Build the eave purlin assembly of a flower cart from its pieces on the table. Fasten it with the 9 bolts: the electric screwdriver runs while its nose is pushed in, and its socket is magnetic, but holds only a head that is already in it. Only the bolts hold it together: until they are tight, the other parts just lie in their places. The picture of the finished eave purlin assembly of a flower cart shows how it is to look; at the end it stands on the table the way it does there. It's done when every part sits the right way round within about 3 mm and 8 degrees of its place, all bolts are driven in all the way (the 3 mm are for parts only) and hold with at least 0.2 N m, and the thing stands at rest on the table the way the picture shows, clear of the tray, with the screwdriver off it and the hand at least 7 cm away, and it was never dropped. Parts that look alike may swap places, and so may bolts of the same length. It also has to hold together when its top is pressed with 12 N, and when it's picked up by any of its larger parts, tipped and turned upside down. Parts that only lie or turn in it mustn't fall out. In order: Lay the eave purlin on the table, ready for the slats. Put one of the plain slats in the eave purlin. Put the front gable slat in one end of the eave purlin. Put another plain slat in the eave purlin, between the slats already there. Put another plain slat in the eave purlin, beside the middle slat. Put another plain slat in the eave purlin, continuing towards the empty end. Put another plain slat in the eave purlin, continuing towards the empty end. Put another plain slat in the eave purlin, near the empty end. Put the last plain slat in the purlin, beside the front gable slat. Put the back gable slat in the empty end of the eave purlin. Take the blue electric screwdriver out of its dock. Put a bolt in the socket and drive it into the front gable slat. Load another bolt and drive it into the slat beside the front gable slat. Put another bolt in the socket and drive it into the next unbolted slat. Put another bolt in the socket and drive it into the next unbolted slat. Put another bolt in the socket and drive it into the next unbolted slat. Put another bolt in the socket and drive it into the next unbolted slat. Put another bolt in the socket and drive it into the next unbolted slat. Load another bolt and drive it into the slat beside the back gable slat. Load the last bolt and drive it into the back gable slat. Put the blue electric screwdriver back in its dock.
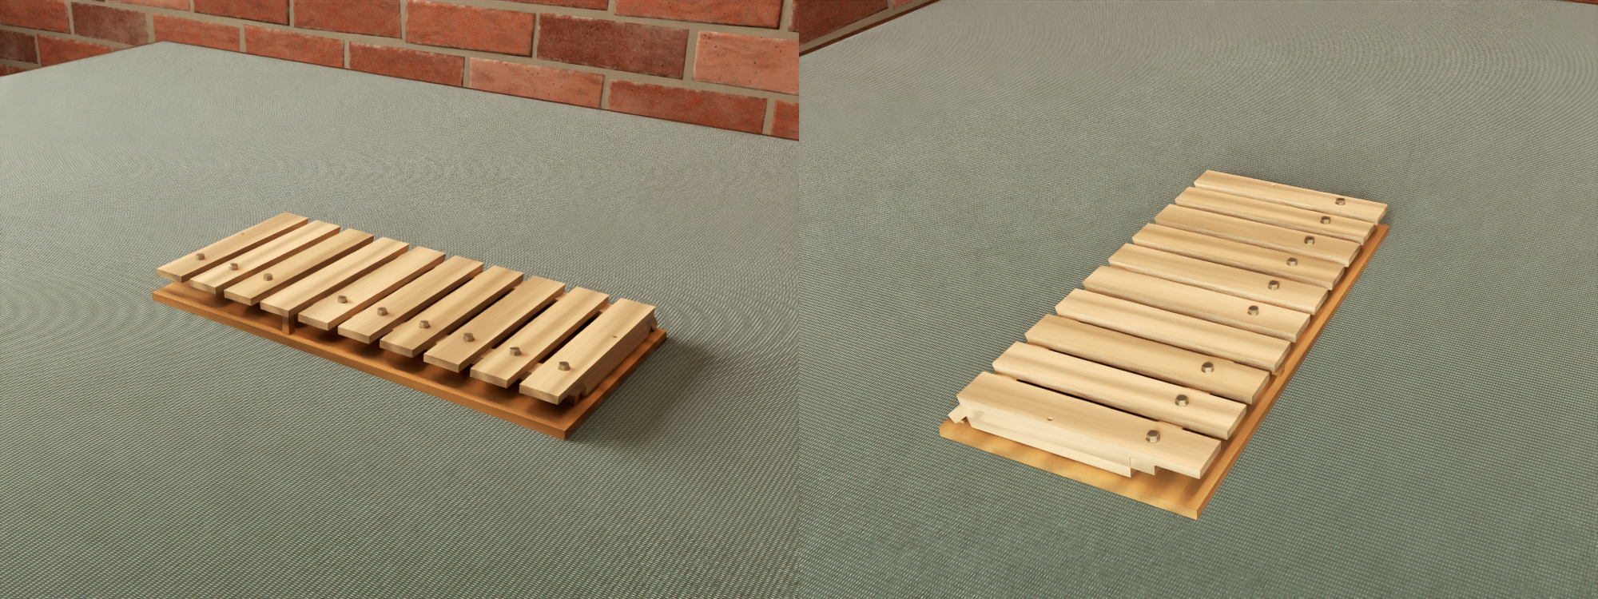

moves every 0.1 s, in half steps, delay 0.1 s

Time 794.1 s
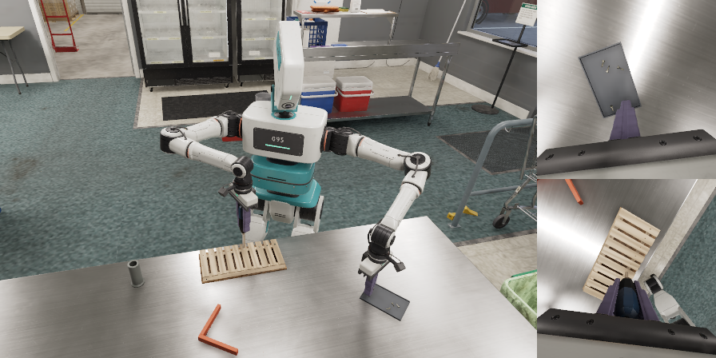C533 R481721507500600500445501583031e415648542 L594751459499600498427498431000e634654516

R500498500 L500502500
hold
hold
hold
hold
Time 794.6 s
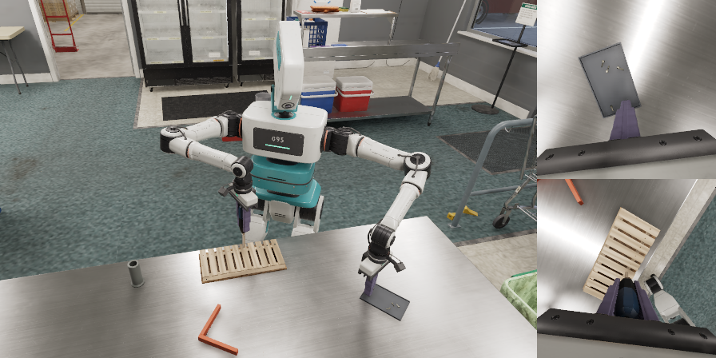C533 R481720507500600500445501583031e414648542 L594751459499600498427498431000e633654516

hold
hold
hold
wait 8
L502502500500500500514
L502502500500500500513
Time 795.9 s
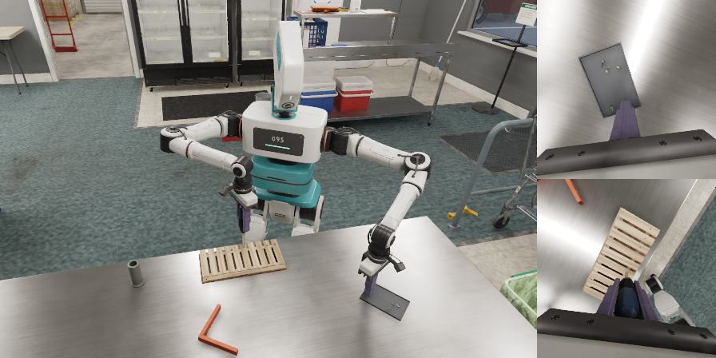C533 R481721507500600500445501583031e414648542 L594751459499600498427498431000e633654516

hold
hold
hold
hold
hold
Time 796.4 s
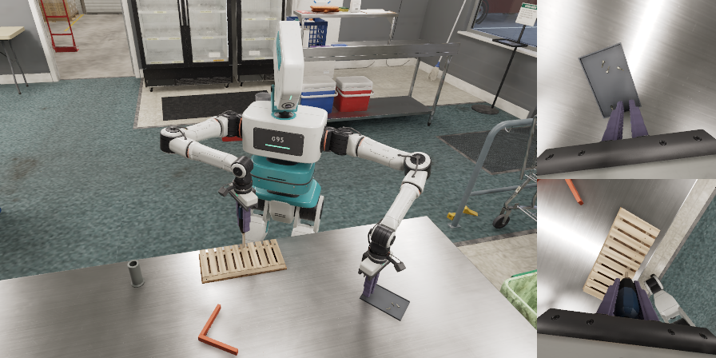C533 R481720507500600500445501583031e414648542 L594751459499600498427498431014e634654516

hold
hold
L500498502
L500492502
L500484500
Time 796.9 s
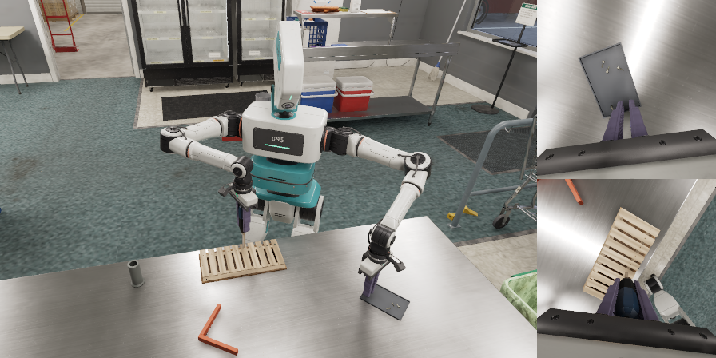C533 R481721507500600500445501583031e414648542 L594751459499600498427498431013e634654516

R500498502 L500478498
L500482500
L500488500
L500494500
hold
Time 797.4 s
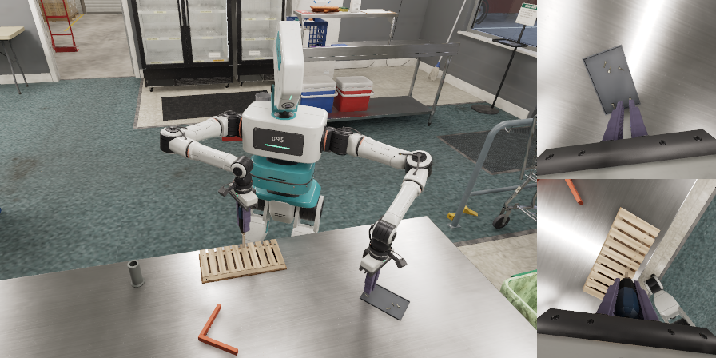C533 R481721507500600499445501583031e414648542 L594747459499600498427498431013e635653517

hold
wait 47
L502494502
L503488504500498500500
R500498500 L507484511502492500500
L512484518502486500500
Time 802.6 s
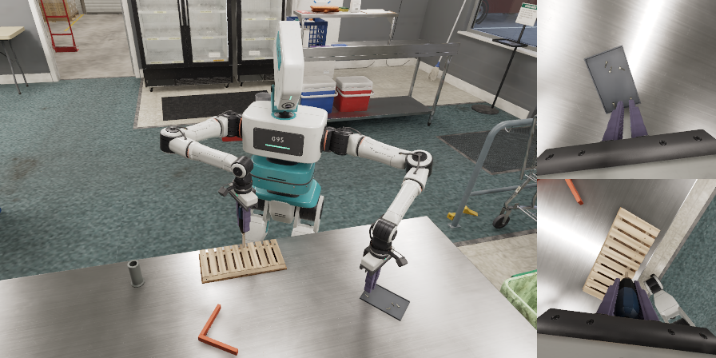C533 R481721507500600500445501583031e414648542 L595746459499600499428499431013e635653518

L515492524500484500500
L517500524500484502500
L516510520502486500500
L510518515502490500500
L505520511
